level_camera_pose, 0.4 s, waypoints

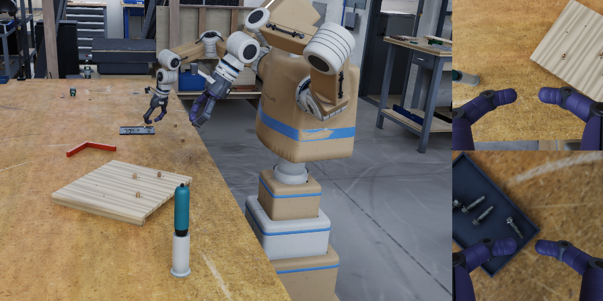R -289 651 2028, -28 94 21, 59 0 81, 19, tips 0 -20 129, 0 16 129. L -70 383 1198, -52 85 -12, -23 0 97, 23, tips 0 20 130, 0 -19 131. Base. Camera 1440, 2 35 94, 100 -5 0
R428663757472594521559500581019t500500500i500500500 L482596550448585488477500597023t500500500i500500500 B500500500

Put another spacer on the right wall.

R428663757473594521559499581023t500500502i500504502 Li500500499
